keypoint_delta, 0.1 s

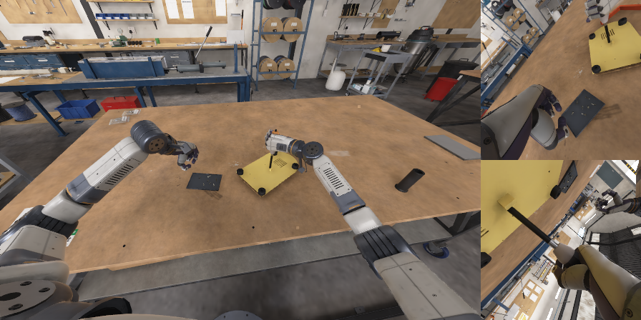R 135 407 623, -14 5 99, -98 12 -14, 0, tips 34 65 102, 20 38 68, 5 37 68, -9 32 64, -22 31 61. L -194 440 456, 0 100 -1, -37 -1 -93, 3, tips 18 -34 107, 18 -61 108, 6 -43 74, -10 -41 66, -22 -39 59. Base. Head 12 42. Camera 583, 0 67 74, 100 0 0

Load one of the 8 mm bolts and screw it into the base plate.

R501503500500498500500498500t498504497i501509489m500509490r499511489l500508485 L500500500501500504498500496t500500500i500500500m500500500r500500499l500500500 B500500500 E500500
